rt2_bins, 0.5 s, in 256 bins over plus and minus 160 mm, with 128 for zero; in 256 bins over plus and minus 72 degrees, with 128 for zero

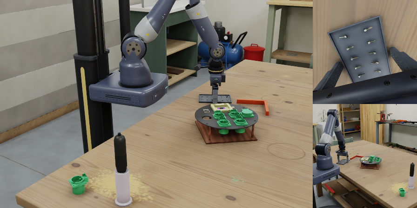R 398 141 12, 0 0 -100, -29 96 0, 108. Base. Camera 808 -1482 652, -37 85 -38, 92 39 -2

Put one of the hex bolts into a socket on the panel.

0 133 132 147 121 132 146 5 128 128 128
